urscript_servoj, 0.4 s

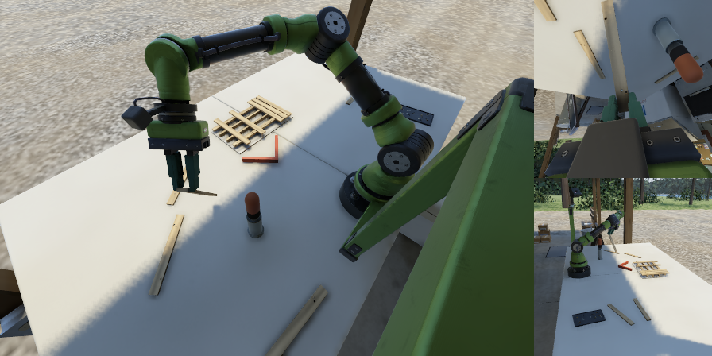R joints 4 55 81 79 -49 85 92, 299 391 979, -35 43 -84, -77 -64 -1, 22. Camera 29 445 1297, 40 -44 -80, -74 -67 0
servoj([0.0743, 0.9623, 1.4174, 1.3858, -0.8620, 1.4890, 1.6112])
rq_move(197)

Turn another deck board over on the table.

servoj([0.2416, 1.1142, 1.5002, 1.3833, -0.7444, 1.3530, 1.6241])
rq_move(255)
